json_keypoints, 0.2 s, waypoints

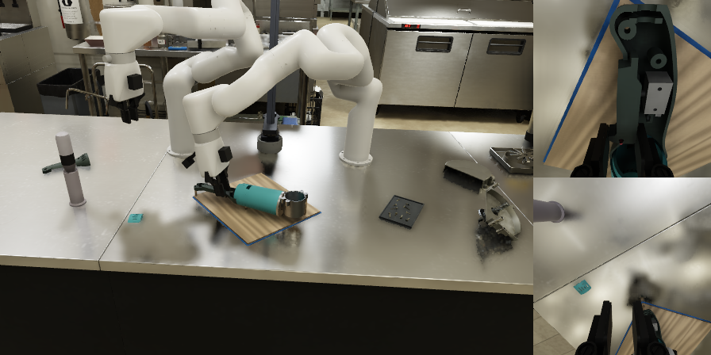R 365 -399 259, 0 1 -100, -87 50 0, 19. L 427 -126 66, 8 25 -97, -94 33 0, 24. Camera 1468 48 674, -88 -3 -48, -5 100 3
{"right": {"points": [365.2, -399.7, 379.4, 382.1, -408.8, 259.4, 348.2, -389.3, 259.5]}, "left": {"points": [416.6, -156.0, 182.2, 405.9, -119.0, 66.4, 447.6, -133.7, 66.3]}}

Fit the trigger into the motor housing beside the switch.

{"right": {"points": [365.1, -399.8, 379.5, 382.0, -408.9, 259.4, 348.1, -389.3, 259.5]}, "left": {"points": [416.6, -156.1, 180.2, 417.3, -123.0, 64.4, 436.2, -129.7, 64.4]}}
